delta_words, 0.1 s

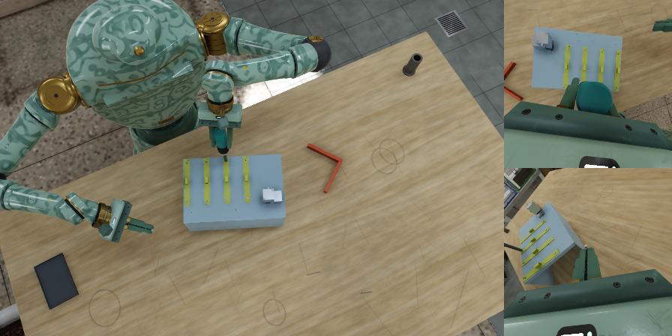R -301 1201 218, 81 56 -15, -33 24 -91, 2. L -87 1089 439, -3 88 -47, -100 2 8, 33. Base. Camera 1384, 0 95 32, 100 0 0

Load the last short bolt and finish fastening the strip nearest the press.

R right 45 up 24 away 21 tipnear 9 ccw 4 tipright 7 close 2 L left 1 down 5 tipleft 1 close 33 B500500500
